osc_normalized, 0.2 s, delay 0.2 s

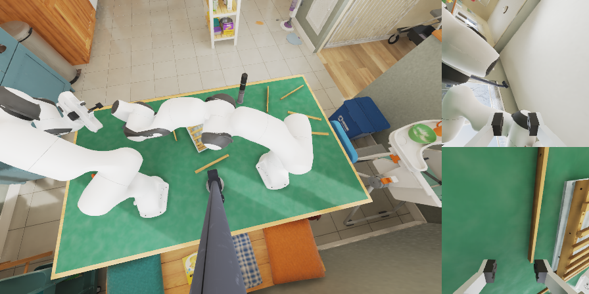R 406 271 71, 4 -37 -93, 15 -92 37, 47. L 436 519 310, -16 -80 57, 66 35 67, 31. Camera -105 -11 887, 35 -7 -93, -21 -98 0

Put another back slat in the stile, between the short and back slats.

[0.162, -0.091, -0.016, 0.127, 0.150, -0.030, 0.49, -0.001, 0.001, 0.000, 0.000, 0.000, 0.000, 0.24]
